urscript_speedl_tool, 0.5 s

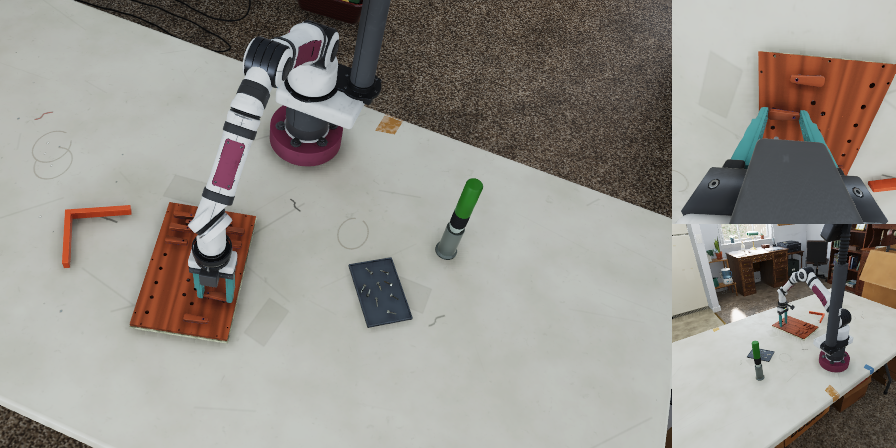R -105 1216 668, 0 100 0, -99 0 13, 46. Camera 1255, 9 82 57, 99 -11 0

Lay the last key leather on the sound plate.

speedl(in_tool([0.002, -0.001, 0.016, 0.00, 0.00, 0.00]), a=5)
rq_move(141)
